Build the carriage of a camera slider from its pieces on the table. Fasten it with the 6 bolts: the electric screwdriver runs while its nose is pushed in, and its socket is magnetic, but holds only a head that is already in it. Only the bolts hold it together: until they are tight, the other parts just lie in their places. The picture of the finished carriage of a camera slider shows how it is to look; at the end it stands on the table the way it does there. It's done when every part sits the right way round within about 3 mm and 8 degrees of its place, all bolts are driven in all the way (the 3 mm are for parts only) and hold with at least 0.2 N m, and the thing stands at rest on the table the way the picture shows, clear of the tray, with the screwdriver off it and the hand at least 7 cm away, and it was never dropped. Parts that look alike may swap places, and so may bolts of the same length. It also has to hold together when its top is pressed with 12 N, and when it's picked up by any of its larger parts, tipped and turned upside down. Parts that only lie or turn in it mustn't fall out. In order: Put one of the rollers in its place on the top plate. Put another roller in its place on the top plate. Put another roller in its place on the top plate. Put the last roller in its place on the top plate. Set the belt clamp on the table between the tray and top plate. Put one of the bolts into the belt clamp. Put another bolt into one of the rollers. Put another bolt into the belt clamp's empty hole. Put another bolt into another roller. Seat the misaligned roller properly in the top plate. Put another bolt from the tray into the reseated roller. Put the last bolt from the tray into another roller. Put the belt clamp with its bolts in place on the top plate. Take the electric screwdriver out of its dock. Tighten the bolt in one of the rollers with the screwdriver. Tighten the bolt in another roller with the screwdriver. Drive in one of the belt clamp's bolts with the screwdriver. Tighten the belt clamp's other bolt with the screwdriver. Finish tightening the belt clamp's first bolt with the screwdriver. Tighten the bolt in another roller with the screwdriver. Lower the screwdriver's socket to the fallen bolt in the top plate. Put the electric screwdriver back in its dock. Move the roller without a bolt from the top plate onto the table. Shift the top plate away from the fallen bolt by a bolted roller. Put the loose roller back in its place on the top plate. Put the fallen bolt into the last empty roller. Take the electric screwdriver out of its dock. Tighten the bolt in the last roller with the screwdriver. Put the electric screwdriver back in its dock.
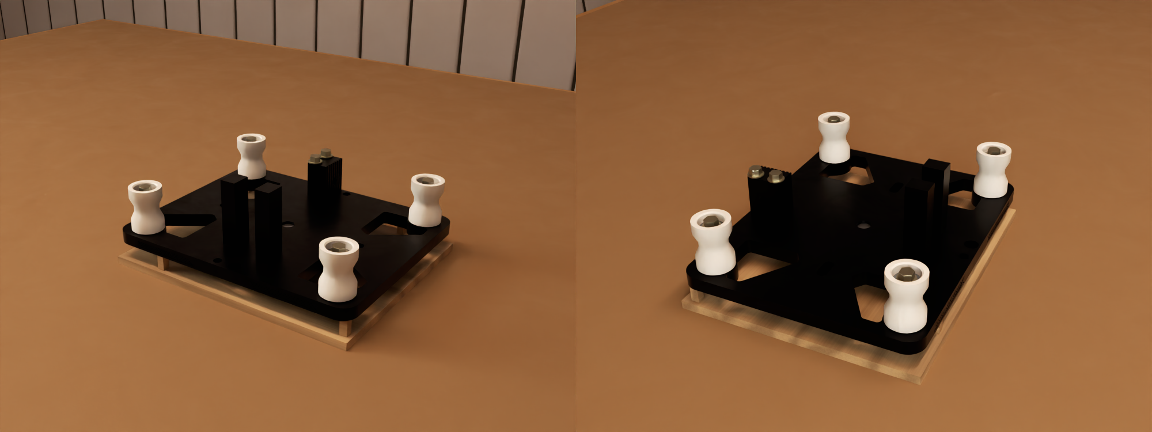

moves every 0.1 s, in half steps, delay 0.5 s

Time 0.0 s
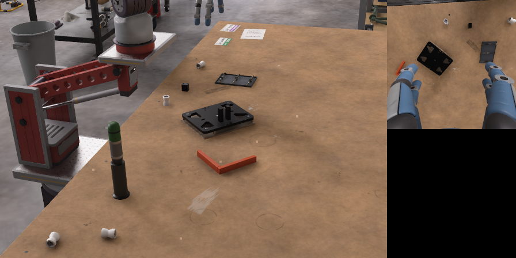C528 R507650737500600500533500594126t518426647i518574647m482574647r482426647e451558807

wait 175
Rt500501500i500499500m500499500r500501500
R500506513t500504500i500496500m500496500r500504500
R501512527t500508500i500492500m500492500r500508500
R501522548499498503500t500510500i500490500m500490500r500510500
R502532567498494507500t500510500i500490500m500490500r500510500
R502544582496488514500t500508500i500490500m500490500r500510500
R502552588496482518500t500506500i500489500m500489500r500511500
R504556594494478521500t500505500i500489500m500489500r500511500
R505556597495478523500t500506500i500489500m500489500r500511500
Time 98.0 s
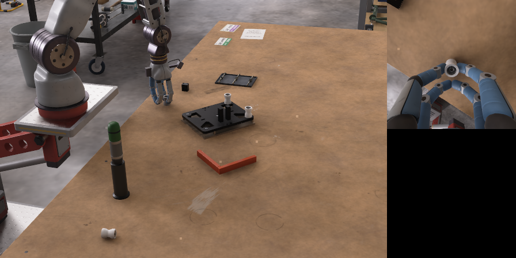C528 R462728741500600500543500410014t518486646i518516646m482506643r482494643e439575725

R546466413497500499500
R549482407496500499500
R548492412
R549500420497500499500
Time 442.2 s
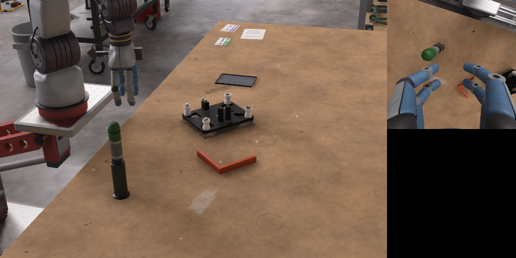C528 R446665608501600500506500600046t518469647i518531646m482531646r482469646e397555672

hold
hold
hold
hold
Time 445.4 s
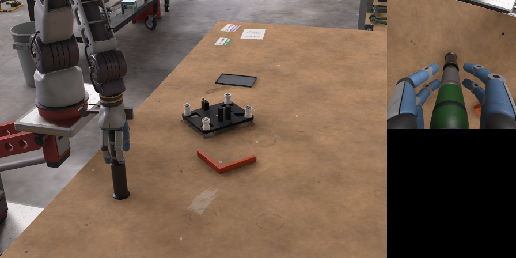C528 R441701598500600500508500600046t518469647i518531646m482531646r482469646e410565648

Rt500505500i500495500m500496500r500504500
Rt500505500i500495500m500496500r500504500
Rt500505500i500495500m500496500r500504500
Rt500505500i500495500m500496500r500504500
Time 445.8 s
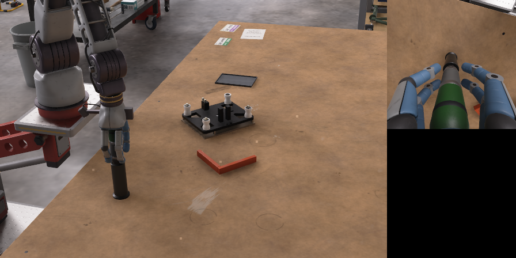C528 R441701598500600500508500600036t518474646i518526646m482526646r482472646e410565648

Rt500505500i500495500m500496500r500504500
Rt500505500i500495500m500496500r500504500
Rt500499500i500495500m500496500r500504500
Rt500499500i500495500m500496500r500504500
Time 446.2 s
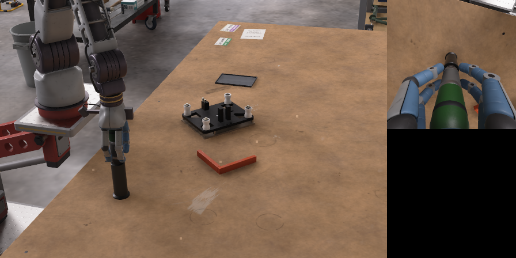C528 R441701598500600500508500600025t518480646i518521646m482522646r482477646e410565648

Ri500499500m500496500r500504500
Rm500496500r500504500
Ri500501500m500496501r500504501
Rm500496501r500504501
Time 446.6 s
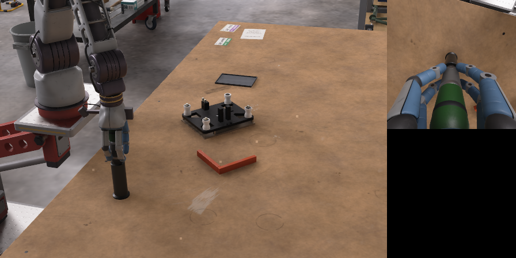C528 R441701598500600500508500600016t518483647i518516647m482517646r482481646e410565648

Rm500495500r500505500
Rm500494500r500501500
Rm500493499r500500499
Rt500509497i500487495m500486494r500514494
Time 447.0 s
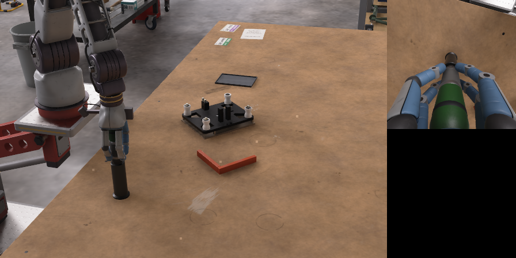C528 R441701598500600500508500600017t518482647i518515647m482513647r482485647e410565648

Rt500519492i500473487m500474485r500528486
Rt500527486i500463477m500464474r500539476
Ri500465478m500466476r500534479
Rt499526486i500464478m500466476
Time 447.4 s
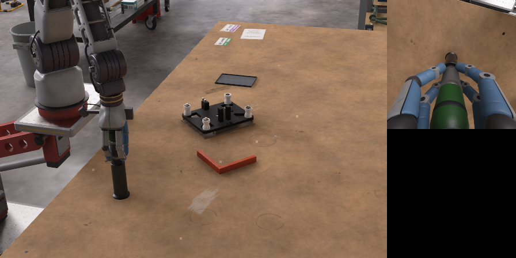C528 R441701598500600500508500600017t518482647i518515647m482510648r482486647e410565648

hold
Rt499524487i500465478r500533478
hold
hold
hold
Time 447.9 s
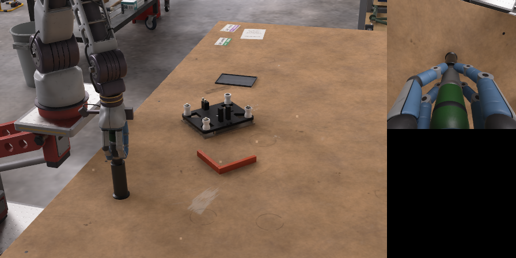C528 R441701598500600500508500600008t520488645i518511646m482505646r482493645e410565648

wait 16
R498504501
R498490501
R496468501
R496436501
R498408501
R499392498
R501390497
R515408512
R532432533
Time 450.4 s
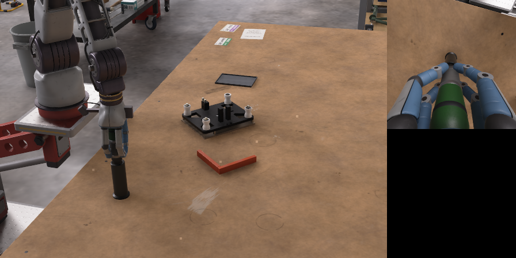C528 R440697598500600500508500600008t520488645i518511646m482505646r482493645e407562652

R550464559
R560488577
R567506585
R569510584
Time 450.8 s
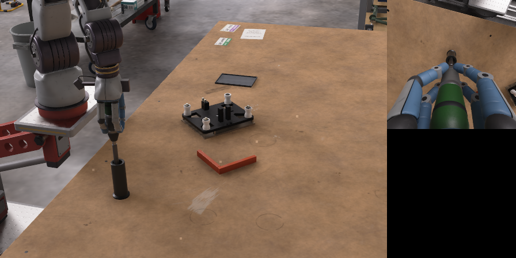C528 R441676598500600500508500600007t520488645i518511646m482505646r482493645e400557664

R571510579
R569510580
R566510583
R565506588
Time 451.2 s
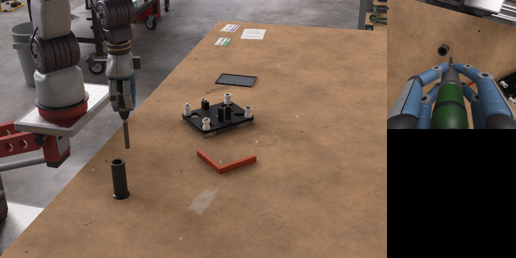C528 R451670611500600500508500600007t520488645i518511646m482505646r482493645e400556672

R565506588
R565506586
R565506586
R569506586
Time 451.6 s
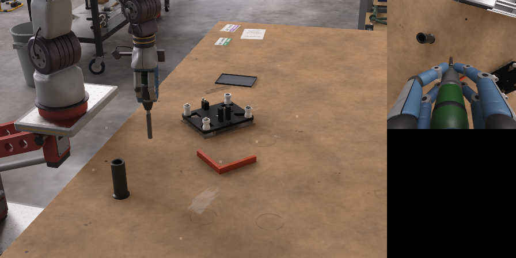C528 R466672628500600500508501600007t520488645i518511646m482505646r482493645e404556675

R571508586
R570510588
R565508588
R562508583
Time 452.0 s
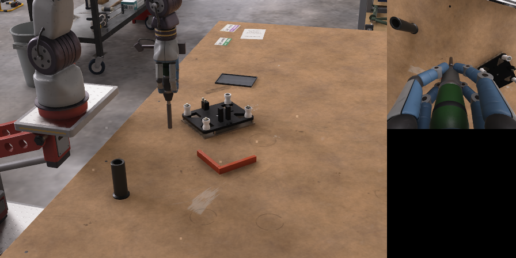C528 R479673646500600499508501600007t520488645i518511646m482505646r482493645e409557678

R553510569
R544514555
R530518538
R519524525
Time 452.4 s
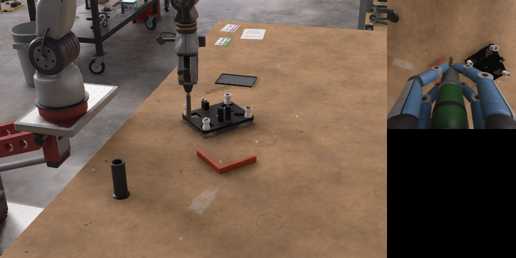C528 R493675664500600499508501600007t520488645i518511646m482505646r482493645e419559682

R510518511
R504506505
R500498500
hold
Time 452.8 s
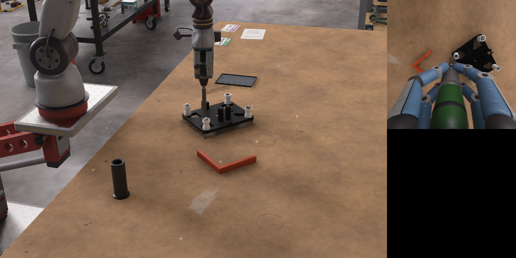C528 R503678678500600500508500600006t520488645i518511646m482505646r482493645e426562685

hold
hold
hold
hold
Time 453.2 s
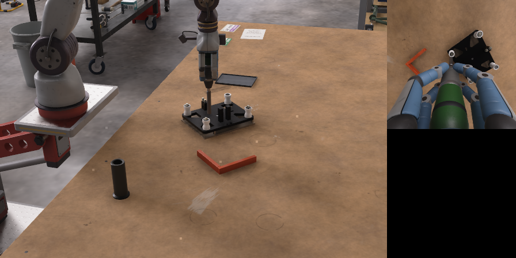C528 R505681680500600500508500600006t520488645i518511646m482505646r482493645e429563686

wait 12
R498500501
R494506502
R489512504
R487514504
R491510503
R494508502
R496508501
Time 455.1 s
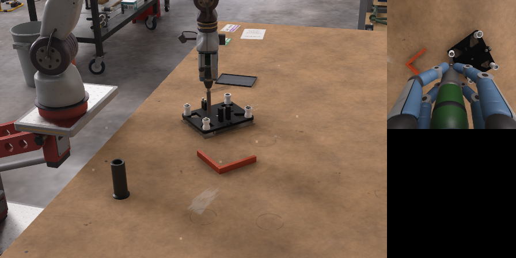C528 R505682680500600500508500600006t520488645i518511646m482505646r482493645e429563686

R498506501
R498504501
R498506501
R499508503
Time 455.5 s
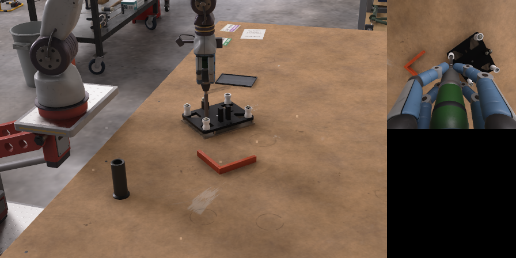C528 R503684681500600500508500600006t520488645i518511646m482505646r482493645e429563686

R501508502
R500506500
R500506500
hold
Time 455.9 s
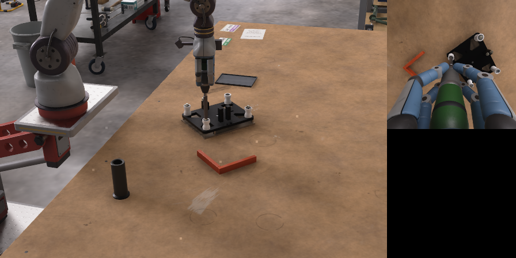C528 R502686681500600500508500600006t520488645i518511646m482505646r482493645e429563686

R502500499
R502494499
R502496499
hold
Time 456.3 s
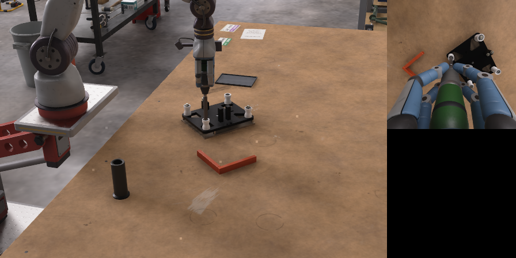C528 R502687681500600500508500600006t520488645i518511646m482504645r482493645e430563686

hold
hold
hold
hold
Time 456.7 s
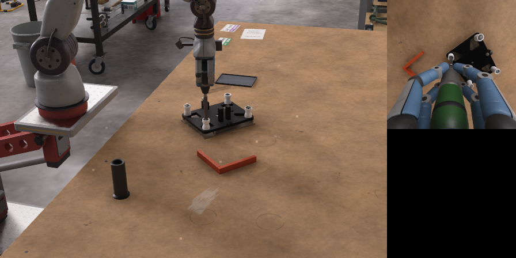C528 R502686681500600500508500600006t520488645i518511646m482504645r482493645e430563686

hold
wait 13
R500496500
R497494499
R497494497
